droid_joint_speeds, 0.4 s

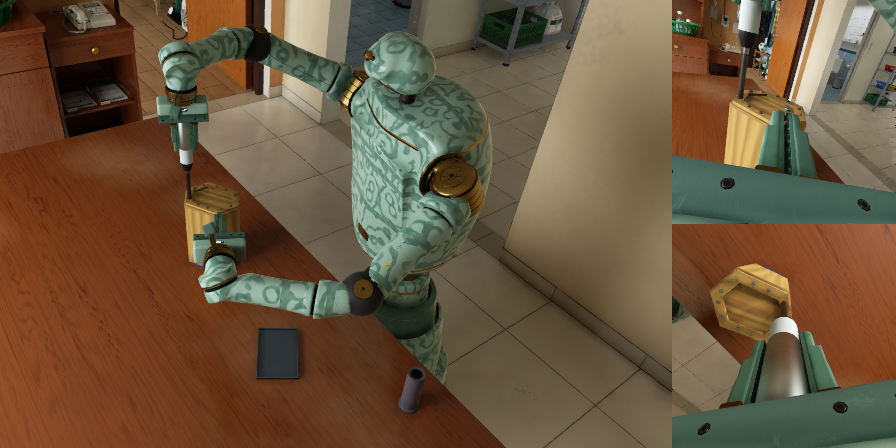R joints 126 24 -103 68 -108 119 -78, 579 -169 357, 0 0 -100, 99 -17 0, 31. L joints 70 22 -59 62 -59 87 -113, 551 3 251, -26 -97 0, -97 26 0, 2. Torso joints 278. Base. Camera 835 1080 1133, -38 -69 -62, -90 42 9

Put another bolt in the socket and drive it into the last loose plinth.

[0.01, -0.01, 0.00, -0.01, 0.00, 0.01, -0.01, 1.00, 0.00, 0.00, 0.00, 0.00, 0.00, 0.00, 0.00, 0.95, 0.000, 0.000, 0.000, 0.000]
